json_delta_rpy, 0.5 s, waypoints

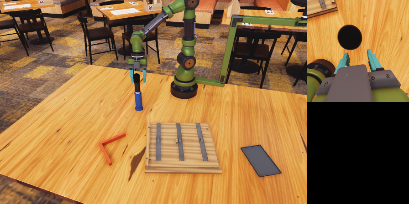R 189 -224 155, 19 4 -98, 26 -97 1, 56. Camera 1059 164 720, -75 -26 -60, -31 95 -2

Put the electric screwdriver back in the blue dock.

{"arm": {"position": {"x": -17.9, "y": -4.8, "z": 1.8}, "rotation": {"roll": -0.1, "pitch": 0.4, "yaw": 0.3}}}
